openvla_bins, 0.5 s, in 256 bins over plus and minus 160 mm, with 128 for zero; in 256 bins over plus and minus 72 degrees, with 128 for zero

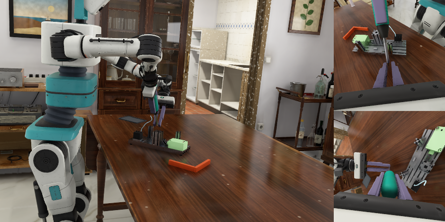R -62 -18 1708, 7 66 75, -23 74 -64, 37. L -51 66 1817, -18 83 -52, -98 -11 17, 15. Base. Camera 1292, 7 -97 -21

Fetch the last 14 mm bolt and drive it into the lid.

127 126 125 128 128 128 1 129 125 130 128 128 128 15 128 128 128
